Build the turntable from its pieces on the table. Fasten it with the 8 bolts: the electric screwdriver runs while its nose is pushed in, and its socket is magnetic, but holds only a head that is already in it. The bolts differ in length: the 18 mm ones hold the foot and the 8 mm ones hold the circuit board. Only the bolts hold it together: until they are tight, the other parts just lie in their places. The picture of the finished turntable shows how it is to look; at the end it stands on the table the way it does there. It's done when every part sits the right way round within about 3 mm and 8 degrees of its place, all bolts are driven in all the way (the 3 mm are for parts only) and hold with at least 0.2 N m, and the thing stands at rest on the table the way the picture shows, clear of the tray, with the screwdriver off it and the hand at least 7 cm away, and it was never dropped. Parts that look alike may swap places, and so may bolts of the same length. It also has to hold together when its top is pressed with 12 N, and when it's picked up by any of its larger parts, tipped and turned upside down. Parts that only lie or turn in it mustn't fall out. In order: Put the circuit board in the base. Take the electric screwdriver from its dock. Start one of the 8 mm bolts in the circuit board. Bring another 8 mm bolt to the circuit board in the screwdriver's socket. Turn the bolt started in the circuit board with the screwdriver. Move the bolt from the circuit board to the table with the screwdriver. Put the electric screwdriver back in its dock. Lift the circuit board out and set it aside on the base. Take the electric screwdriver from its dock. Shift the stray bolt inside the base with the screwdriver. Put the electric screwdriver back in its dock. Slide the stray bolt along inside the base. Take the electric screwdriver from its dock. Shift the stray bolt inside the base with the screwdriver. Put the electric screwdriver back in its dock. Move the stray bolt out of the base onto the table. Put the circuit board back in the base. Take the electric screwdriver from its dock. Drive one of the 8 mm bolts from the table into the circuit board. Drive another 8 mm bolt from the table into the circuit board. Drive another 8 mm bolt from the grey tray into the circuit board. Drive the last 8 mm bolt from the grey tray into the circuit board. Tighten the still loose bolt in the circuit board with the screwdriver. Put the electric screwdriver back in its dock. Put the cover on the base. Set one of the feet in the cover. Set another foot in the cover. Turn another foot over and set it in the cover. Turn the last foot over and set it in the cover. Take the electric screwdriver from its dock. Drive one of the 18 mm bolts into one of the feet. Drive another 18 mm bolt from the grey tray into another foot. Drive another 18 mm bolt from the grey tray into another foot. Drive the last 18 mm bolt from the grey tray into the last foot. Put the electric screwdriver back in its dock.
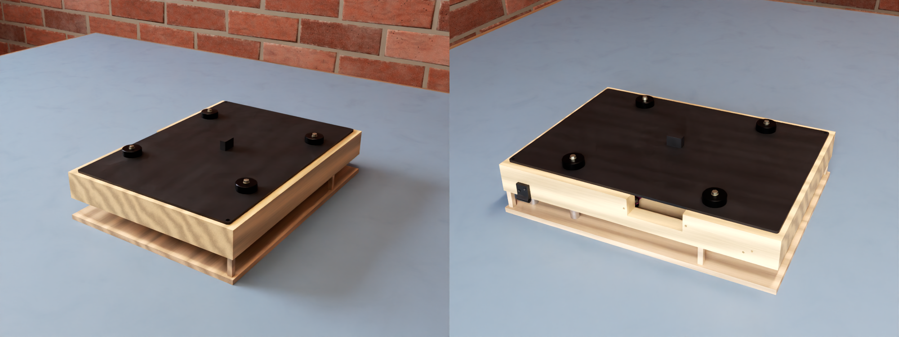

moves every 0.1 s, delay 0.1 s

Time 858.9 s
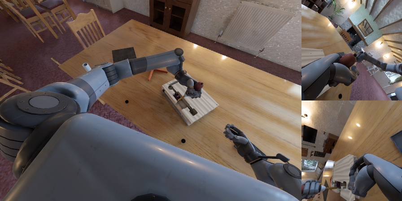C562 R594631281426498567554557562000t518539607i524550609m506543572r487541564e588575159 L551606308488507401403479510000t539441605i524463570m506464569r488468563e452583324 E521562

L499504500i499492487m502489491r501489489
L499504500i499492487m502489491r501489489
L500503500i499492487m502489491r501489489
L500503499i499492487m502489491r501489489
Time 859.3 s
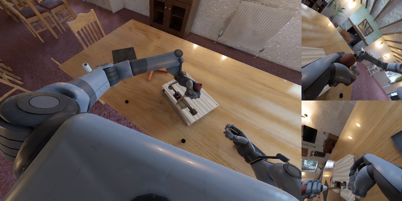C562 R594631281426498567554557562000t518539607i524550609m506543572r487541564e588575159 L551608308488507401403479510000t539441605i524463570m506464569r488468563e453584323 E521562

L500503499i499493487m502489490r501489489
L500503499i499493487m502489490r501489489
L499502500i499492487m502489491r501489489
L498501501i499492487m502489491r501489489
